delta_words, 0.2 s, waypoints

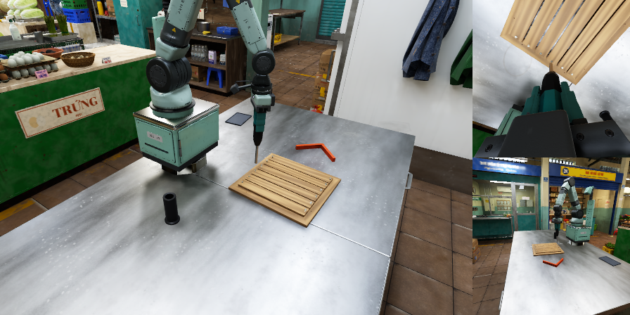R 89 428 898, 0 100 1, 15 1 -99, 32. Camera 649, 1 53 85, 100 -2 0

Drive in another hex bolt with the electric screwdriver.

R up 1 tipleft 1 close 10
